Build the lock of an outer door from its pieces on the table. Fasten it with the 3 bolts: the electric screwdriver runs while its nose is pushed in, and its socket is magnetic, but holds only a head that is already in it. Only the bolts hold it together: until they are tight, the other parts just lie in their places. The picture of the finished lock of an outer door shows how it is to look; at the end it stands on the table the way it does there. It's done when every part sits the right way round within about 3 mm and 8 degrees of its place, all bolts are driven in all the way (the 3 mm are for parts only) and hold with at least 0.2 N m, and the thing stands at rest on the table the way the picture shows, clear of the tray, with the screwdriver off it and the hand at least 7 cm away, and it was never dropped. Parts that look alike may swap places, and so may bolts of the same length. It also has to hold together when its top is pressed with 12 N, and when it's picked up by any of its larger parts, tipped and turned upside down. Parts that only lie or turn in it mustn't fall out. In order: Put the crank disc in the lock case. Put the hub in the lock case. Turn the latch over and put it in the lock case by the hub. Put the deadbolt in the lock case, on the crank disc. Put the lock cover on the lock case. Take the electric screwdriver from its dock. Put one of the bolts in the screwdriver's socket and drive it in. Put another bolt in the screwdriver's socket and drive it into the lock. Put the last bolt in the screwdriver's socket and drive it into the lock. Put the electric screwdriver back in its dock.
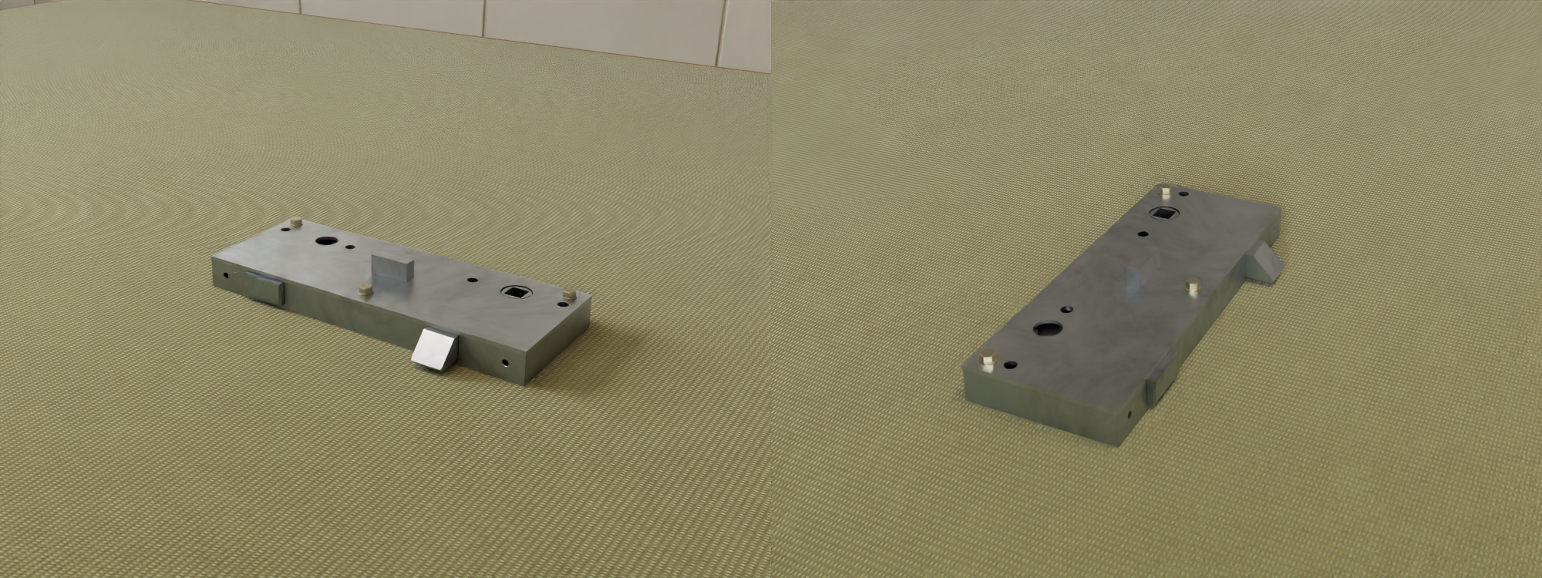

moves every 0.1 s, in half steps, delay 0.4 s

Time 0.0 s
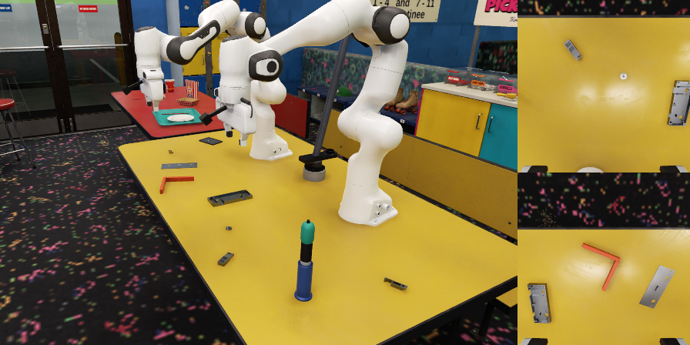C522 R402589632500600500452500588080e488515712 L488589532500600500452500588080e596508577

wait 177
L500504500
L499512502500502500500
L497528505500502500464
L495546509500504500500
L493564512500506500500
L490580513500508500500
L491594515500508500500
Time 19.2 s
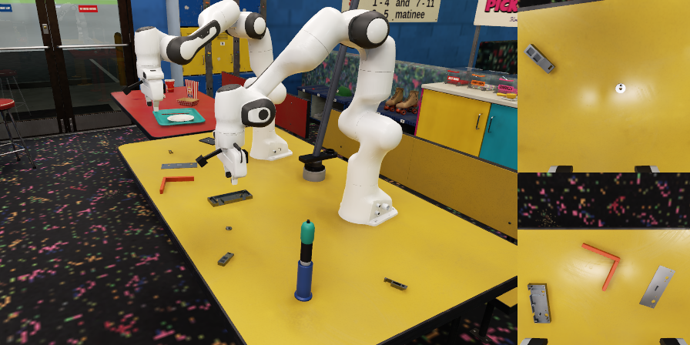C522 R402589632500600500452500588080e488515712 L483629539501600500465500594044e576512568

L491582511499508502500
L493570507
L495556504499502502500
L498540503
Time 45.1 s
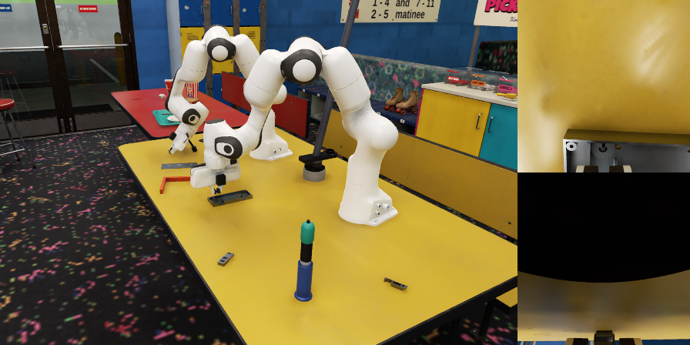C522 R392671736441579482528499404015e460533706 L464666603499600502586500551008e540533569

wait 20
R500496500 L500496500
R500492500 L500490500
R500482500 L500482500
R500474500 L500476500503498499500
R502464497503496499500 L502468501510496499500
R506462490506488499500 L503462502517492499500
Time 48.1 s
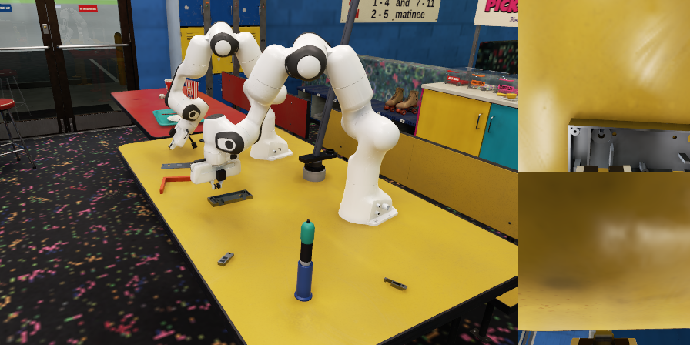C522 R393665736441579482530501405014e464529708 L465660603499600507585497553008e543530568

R537484448519434495500 L511468509551476486538
R539486449518430497500 L511468509553478486500
R541486448517428499500 L510468511554478481500
R541484445514428499500 L509468508555480480500
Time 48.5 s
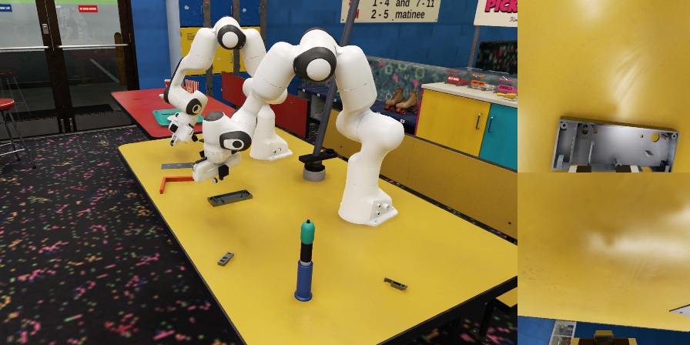C522 R398658728452584473562510422014e473521713 L467652605501593537574475562032e549529554

R540484447509428501500 L509464508553482479500
R540484447505428503500 L510464506553484479500
R539486449504428505500 L509464508552486476500
R539484449500428507500 L509466505553488474500
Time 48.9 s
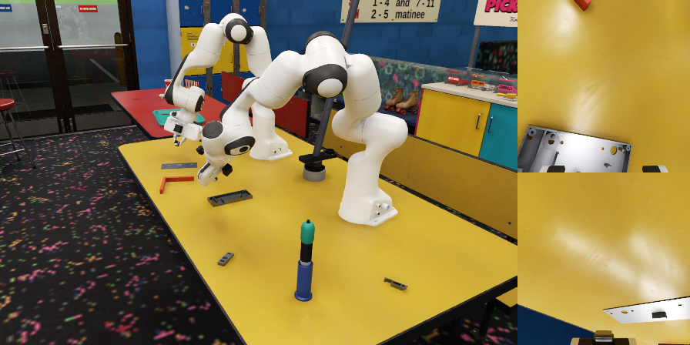C522 R406655718468588464590517460014e478518715 L469646607502576565561448559056e551533540

R540484447496428507500 L510464506554490472500
R541484448491428506500 L511466505553492471500
R540486447488428509500 L510468511547494473500
R539484449484430511500 L508472517542496477500
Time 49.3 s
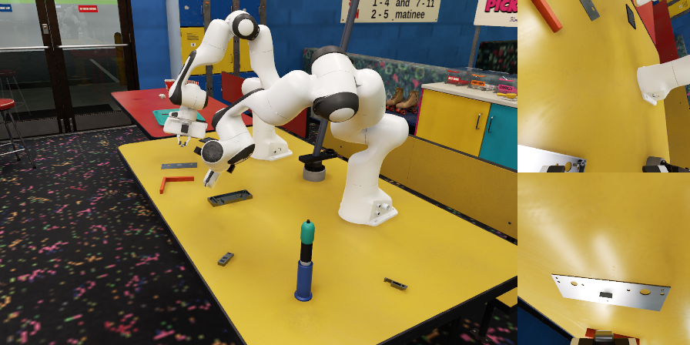C522 R414652707487589456597520514014e485514720 L471638608504547588544420541056e556544523

R540484447481430512500 L507478523534498483500
R540484447478430512500 L507484530524500487500
R539484449476432513500 L506490536514500492500
R538482450471434513500 L503494537
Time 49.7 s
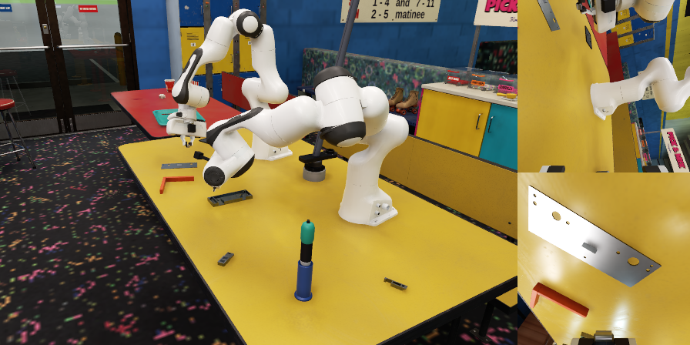C522 R423649696508586449574529560014e488512723 L473631610504512599525404511056e558557512

R539482449468436513500 L501498529
R538484450466438514500 L499498521500500500500e493510500
R539484449463440515500 L501500510
R539482449459442513500
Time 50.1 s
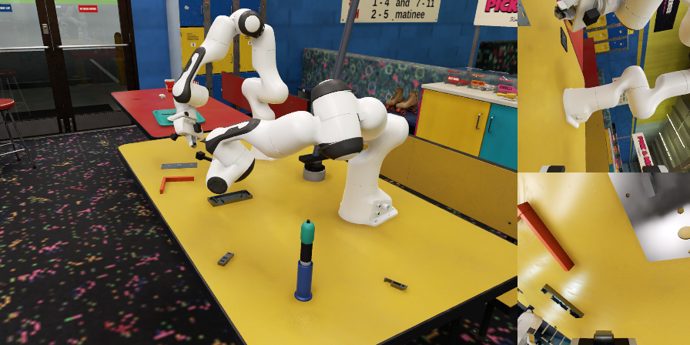C522 R431646685527579445532547582014e490512724 L475628617504497600517402496056e557566509

R537482448457444513500
R537484448454446514500
R539484449451448515500
R539484449447450514500e486514466
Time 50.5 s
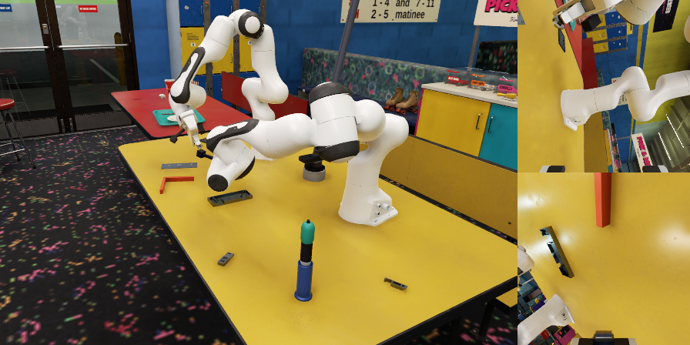C522 R440642674545568443488569572014e489513721 L475628620504497600517402496056e555568510

R538484450445454513500
R538484450443456512500
R536482449441460513500
R539484449439462512500
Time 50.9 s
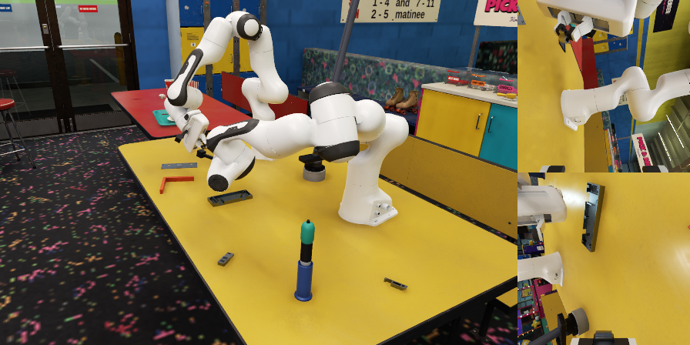C522 R448638663562554443456584533014e486515716 L475628620504497600517402496056e555567510

R539484449437466511500
R539484449435468510500
R536482449433470510500
R536482449434474509500
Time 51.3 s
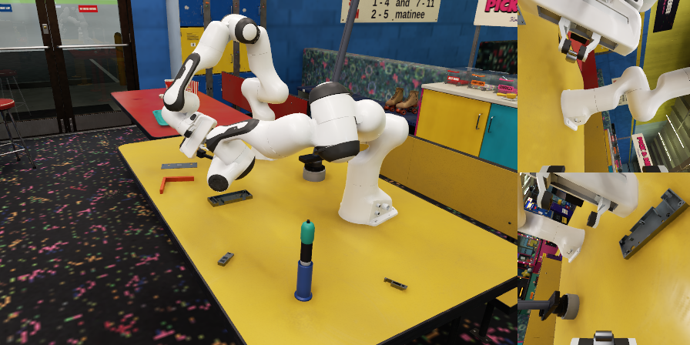C522 R456635652576537446445581479014e483518709 L475628620504497600517402496056e555567510

R535484451432478508500
R536486452431480505500
R532488459440484503500e488526467
R526488465450490502500
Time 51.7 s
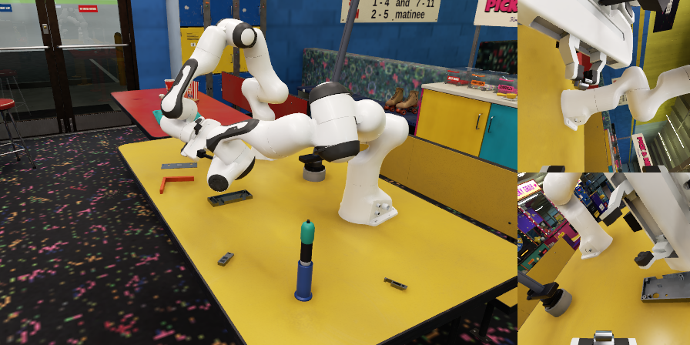C522 R465631641586519453450554432014e479523702 L475628620504497600517402496056e555567510

R518490474461494502500
R513494482474496500500
R506498490487498499500
hold
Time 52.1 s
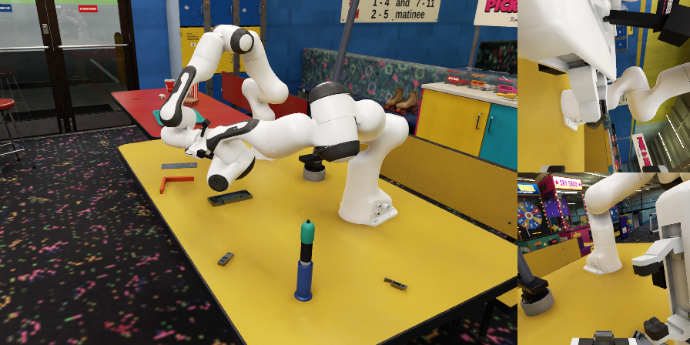C522 R472628631592501461461509409014e475529694 L475628620504497600517402496056e555567510

hold
hold
hold
hold
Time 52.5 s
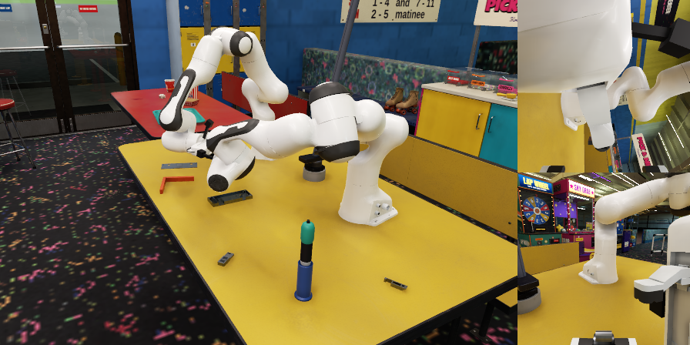C522 R474627628593496463463497407014e474531693 L475628620504497600517402496056e555567510

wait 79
L499500502500500500494
L499500509
L499500516
L500500523503502499494
L499500525503502499494
L500500523500502500494
L500498519500500500494
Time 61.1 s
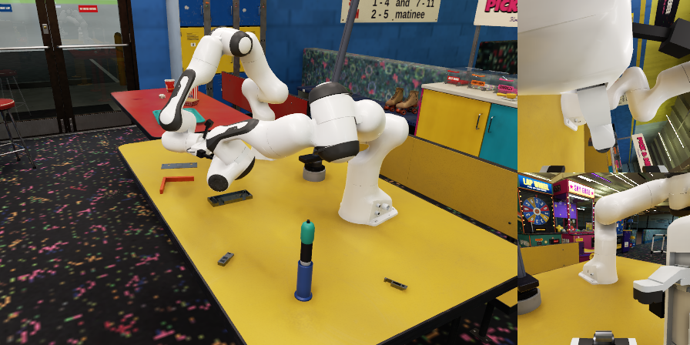C522 R474627628593496463462498407014e474531693 L475628621504497600517402496052e555568510

L499498516500500500496
L500500512
hold
L501500503
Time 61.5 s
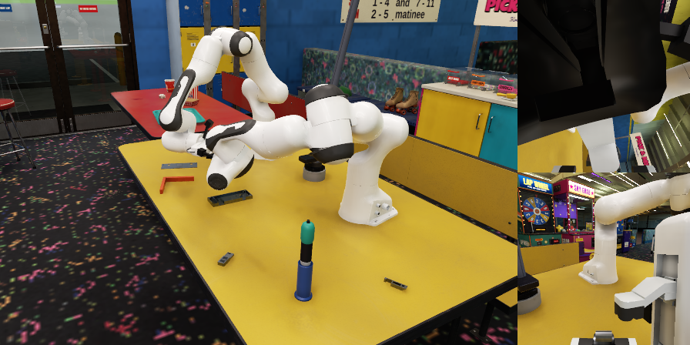C522 R474627628593496463463498407014e474531693 L474628626505496600517402495040e552569511

hold
hold
hold
hold
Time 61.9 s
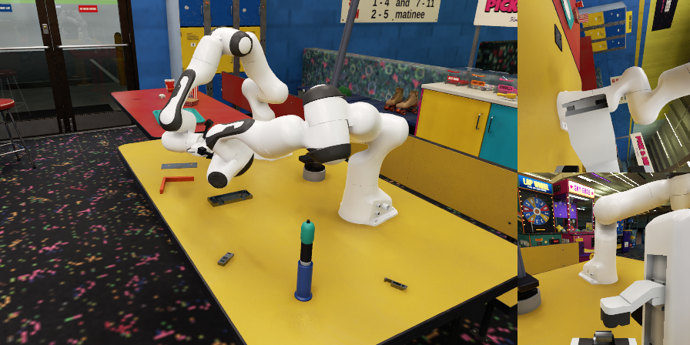C522 R474627628593496463462498407014e474531693 L475627629505496600517402495036e551570512

hold
hold
hold
hold
L500500500500500500465
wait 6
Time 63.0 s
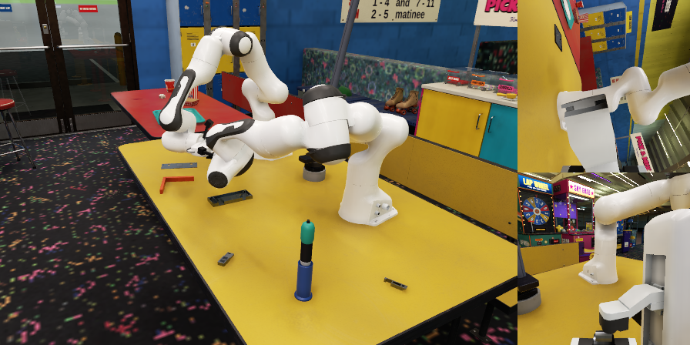C522 R474627628593496463462498407014e474531693 L475627629505496600517402495026e551570512

hold
hold
R500500500499500502515
R500500500499500502509
R500498500500500500500
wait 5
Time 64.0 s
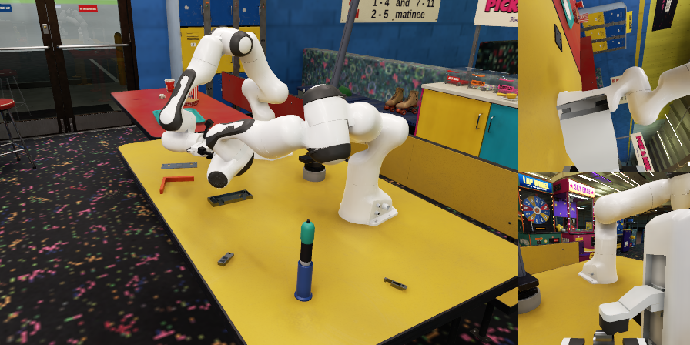C522 R474627628593496463462497407027e474531693 L475627629505496600517402495026e551570512

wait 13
R499500502
R493500503
R484500507
R473500509
R464502513502500501500 L499500497
R454502518504500505500 L500500493
R448500520511500509500 L500500488499500502500
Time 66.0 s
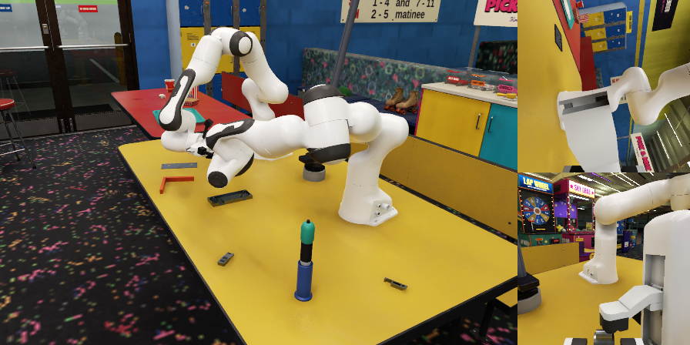C522 R473627629593496463463497407023e473531693 L475628629505496600517402495026e551570512

R447496517518500516500 L501502484497500505500
R448494515526502523500 L499504483495502511500
R447492514533504530500 L498508485491502523500
R448490513538506533500 L499510490485504536500
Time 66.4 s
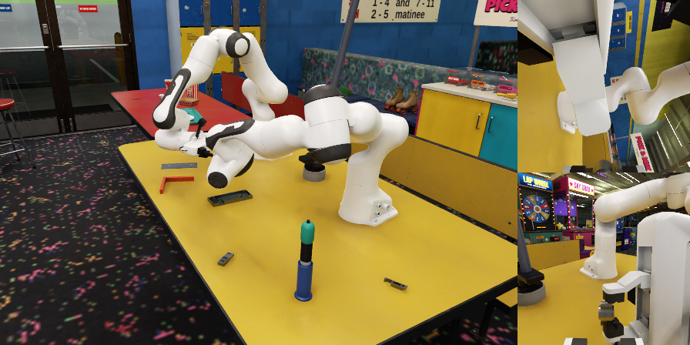C522 R465627632593499462462499407023e471532694 L474628627505496600517402495026e551570512

R449488511541506537500 L499514497481506550500
R449488511540508538500 L500516507478510559500
R450488512539512540500 L500518512476512563500
R449490514540514541500 L500520512473516563500
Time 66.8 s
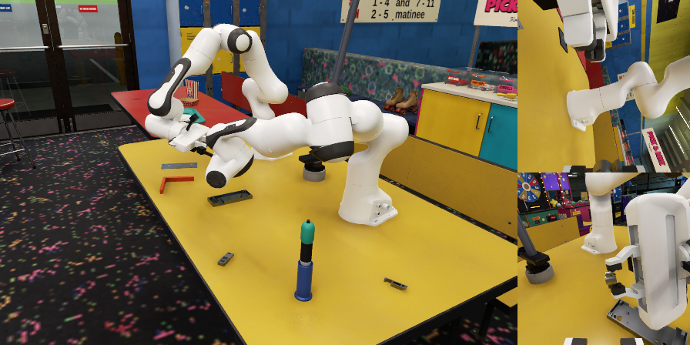C522 R453626635590523463460511409023e473528698 L474629624506502600530404500026e553568511

R448490513538516542500 L500522512473520563500
R446490511538518542500 L501520514475524564500
R445488513535520543500 L501518514476526563500
R448488513532520543500 L500520512475530560500
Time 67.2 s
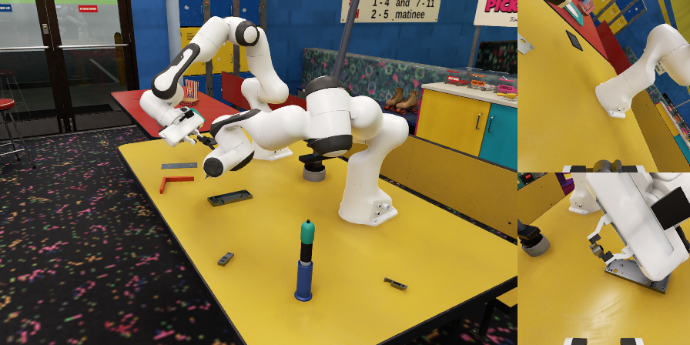C522 R442624638576556468448525418023e481521703 L474632625509521597568427510026e552564513

R446488511531522545500 L500520512476534558500
R446488511531522545500 L500520512475536555500
R448488513528522543500 L500520512476540554500
R450488512523522542500 L500518512475544553500
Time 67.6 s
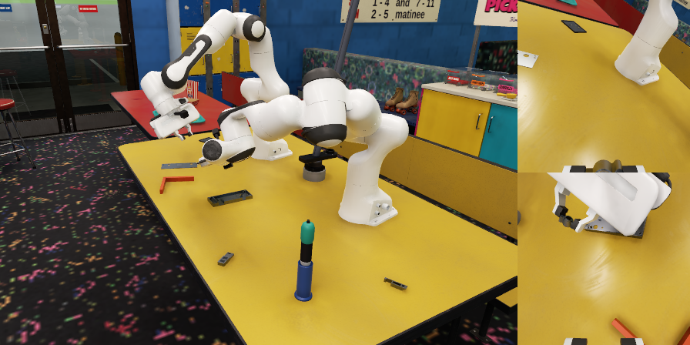C522 R431621641552582478430527434023e488516709 L474637628511543589595469504026e549559518

R459490510519520538500 L499518509476546551500
R470492507514514530500 L499518509478548547500
R478494505511510521500 L499520509478550543500
R486496503506506513500 L500518512477552542500
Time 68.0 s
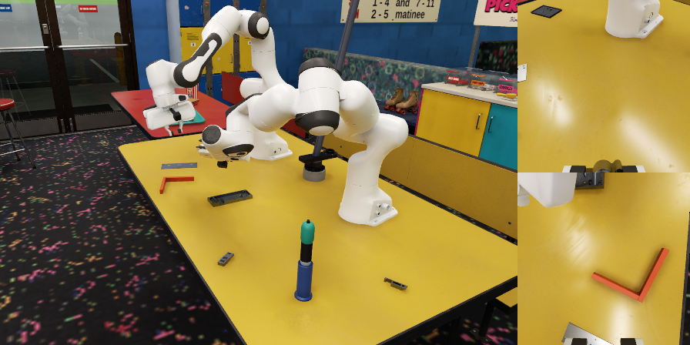C522 R418618644518598492412512455023e493513714 L474642631513565575595513472026e545552527

L502518513476556539500
L500516512476558535500e487476551
R500502500 L499518509478560531500
L501518510478562529500
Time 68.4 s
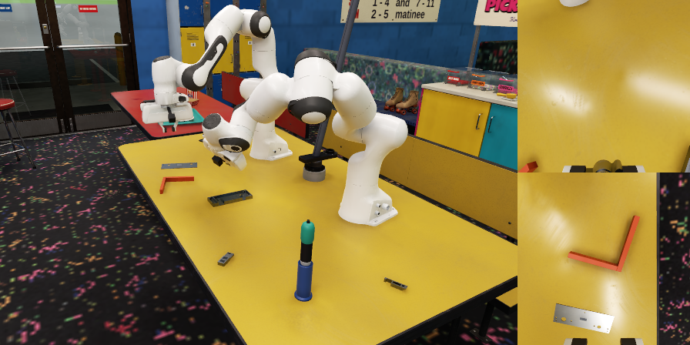C522 R412616645501600499407501463023e494513715 L474646633513581557569534436026e542546535

L501518510477562526500
L500516512476564523500
L499516509477564519500
L500518512477566514500
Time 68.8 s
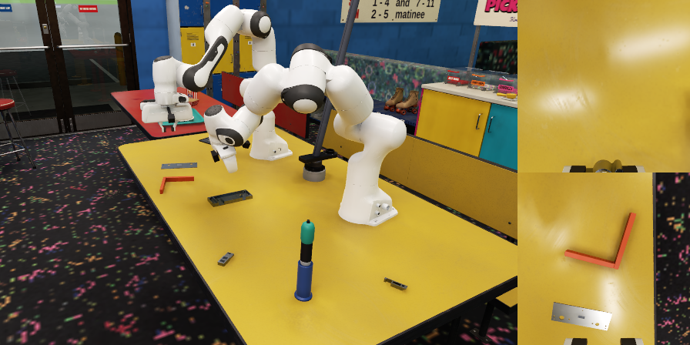C522 R412616645500600499407500463023e494513715 L474650635514592537524533409026e538543545

L498518511478568510500
L500516512477568507500
L499514509477566503500
L501514510477566500500
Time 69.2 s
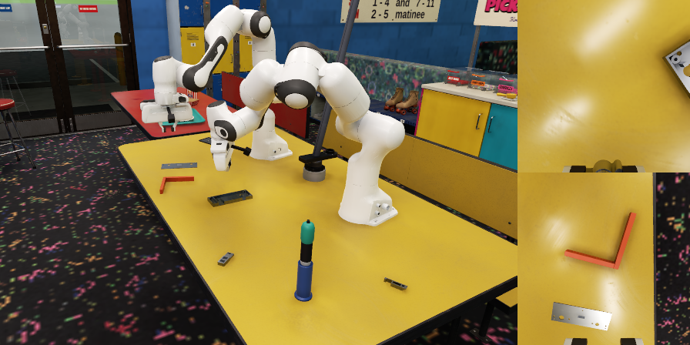C522 R412616645500600499407500463023e494513715 L474653637513598517480519404026e536543552

L499516509477568495500
L500518512476564493500
L499520509477556491500
L501522510482546491500
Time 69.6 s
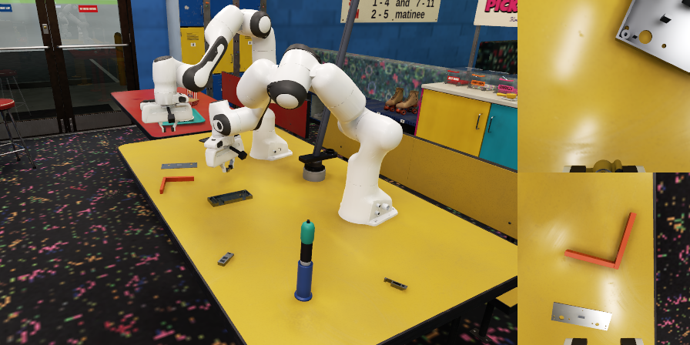C522 R412616645500600499407500463023e494513715 L474657639512599491430502429026e531546562

L501528506487534494500
L501530506491520495500
L501528503497510498500
L500524500
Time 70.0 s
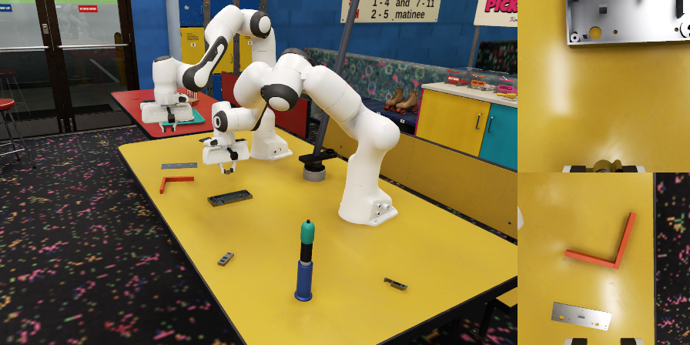C522 R412616645500600499407500463023e494513715 L473661640510596473408499461026e528549569

L500516500
L502510501500500500500
hold
hold
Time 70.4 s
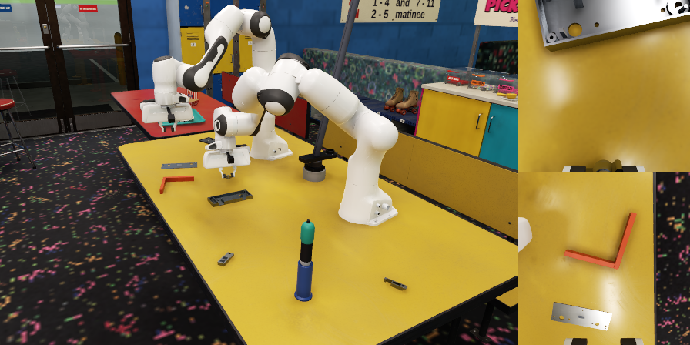C522 R412616645500600499407500463023e494513715 L473667641509594467403500475026e525554574

hold
hold
hold
L500502500
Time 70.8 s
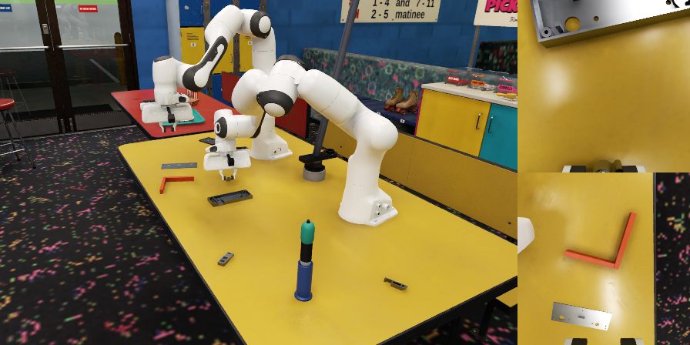C522 R412616645500600499407500463023e494513715 L474669641509594467403500475026e524555574

L499504502
L499508502
L499510502
L502510501
L501508503
L500504500
hold
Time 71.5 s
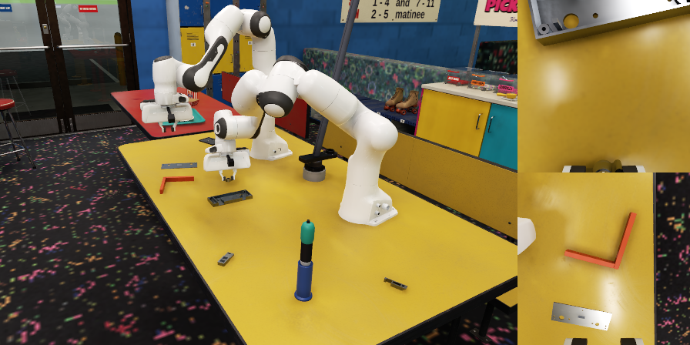C522 R412616645500600499407500463023e494513715 L473670641509594467403500475026e524555575

L499502497
hold
L500504500
L500502500
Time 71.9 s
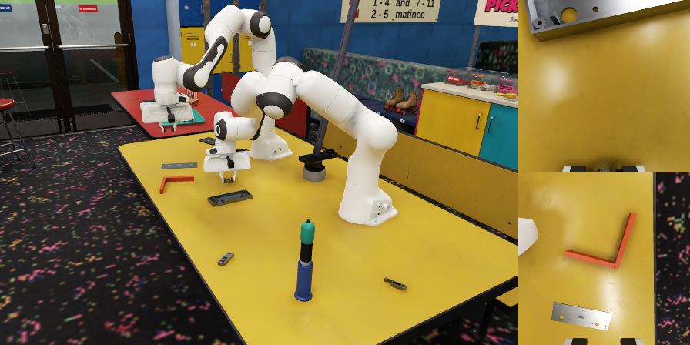C522 R412616645500600499407500463023e494513715 L473671641509594467403500475026e524556575

hold
L501502498
hold
hold
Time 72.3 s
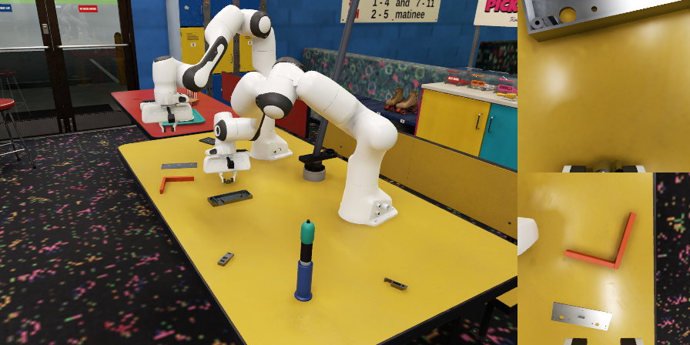C522 R412616645500600499407500463023e494513715 L473672641509594467403500475026e523557575

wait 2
L499500502500500500515
L499500502500500500511
L500500500
hold
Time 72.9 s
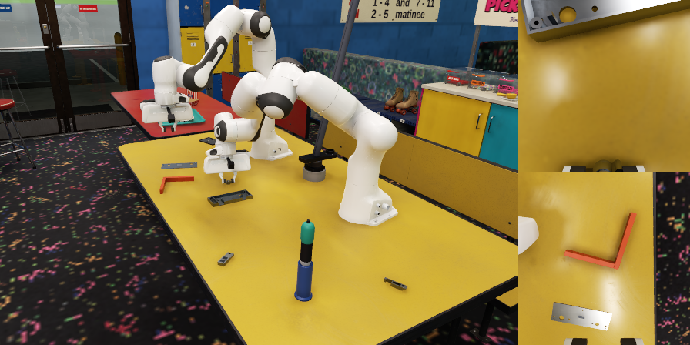C522 R412616645500600499407500463023e494513715 L473672641509594467403500475026e523557575

hold
hold
hold
hold
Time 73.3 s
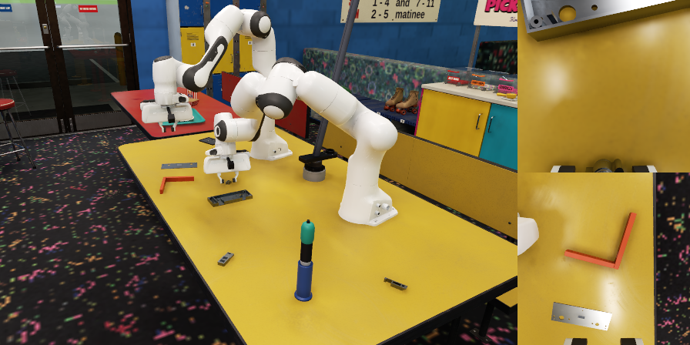C522 R412616645500600499407500463023e494513715 L473672641509594467403500475041e523557575

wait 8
L500498500
L500492500
L500486500502500501500
L500480500508500502500
L501478498516500505500
L500476496525500506500
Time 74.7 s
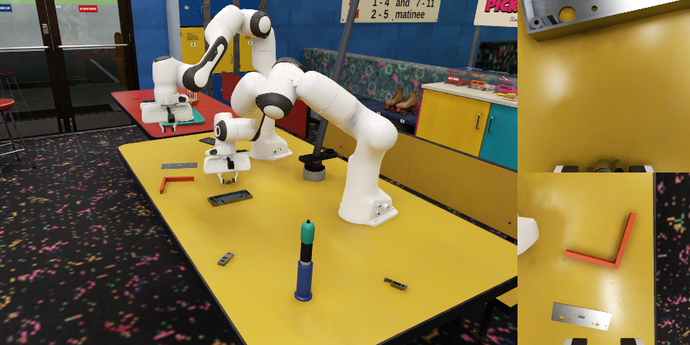C522 R412616645500600499407500463023e494513715 L473672641509594467403500475037e523557575

L500478496531500507513
L500482496533498508500
L500486496531498507500
L500492496523500505500
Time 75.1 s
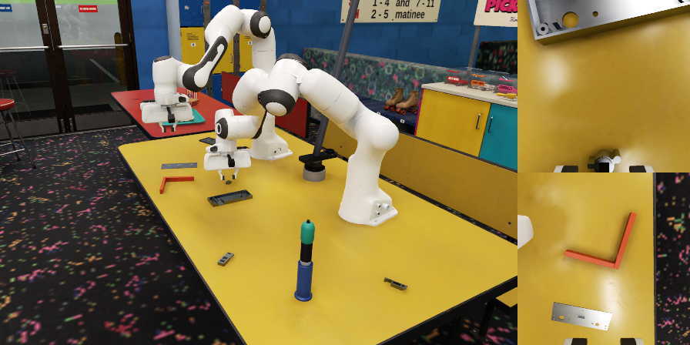C522 R412616645500600499407500463023e494513715 L474668641506596474403499475037e525553572

L501496498515500502500
L502498501
hold
hold
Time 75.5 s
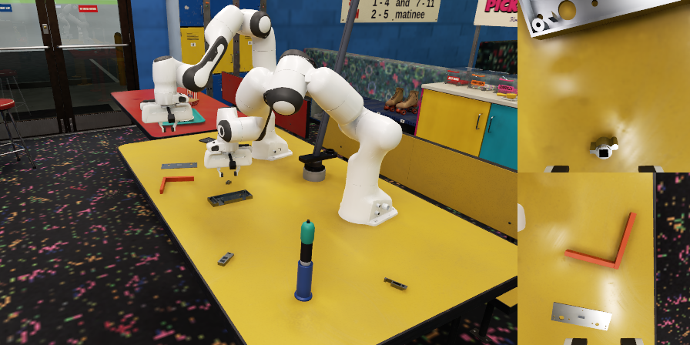C522 R412616645500600499407500463023e494513715 L474664640500600496403499474050e529550560

hold
R500500500
hold
hold
hold
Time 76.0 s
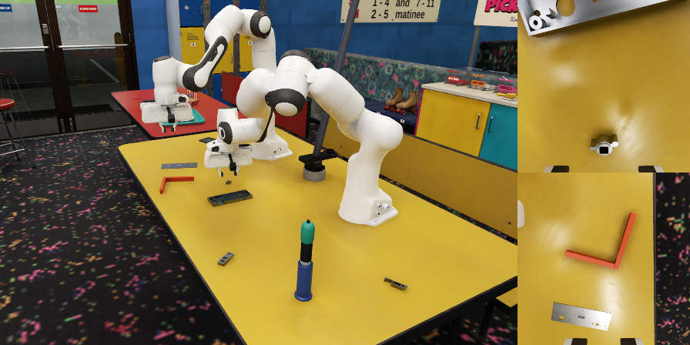C522 R412616645500600499407500463023e494513714 L474663640500600500403500474050e530549557

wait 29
L500500500500500500486
L500508500
L500516500
L500524500
L497526501
L497524501
L500520500
L502514501
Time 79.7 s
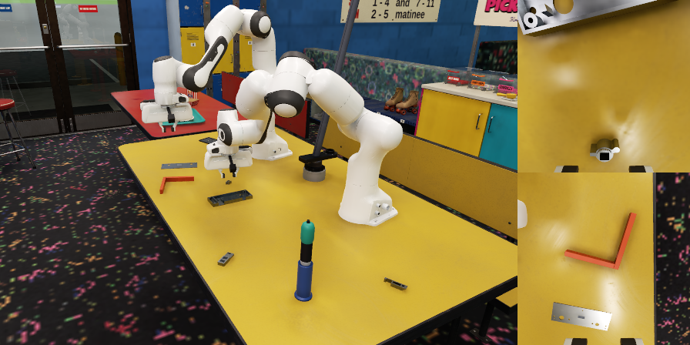C522 R412616645500600499407500463023e494513714 L474666640500600500403500474036e528551558

L500510500500498500500
hold
L499504497
hold
